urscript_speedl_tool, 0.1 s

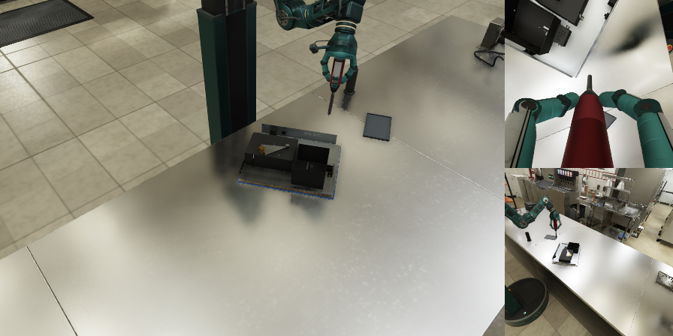R 263 671 1098, -2 100 1, 27 0 96, 29, tips 0 -22 151, 20 11 152, -20 11 152. Base. Camera 932, 0 69 72, 100 0 0

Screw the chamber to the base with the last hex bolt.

speedl(in_tool([0.012, -0.175, 0.019, 0.00, 0.02, 0.72]), a=5)
rq_move(231)
set_thumb([0.000, 0.000, 0.000])
set_index([0.000, 0.000, 0.000])
set_middle([0.000, 0.000, 0.000])
set_base([0.000, 0.000, 0.00])
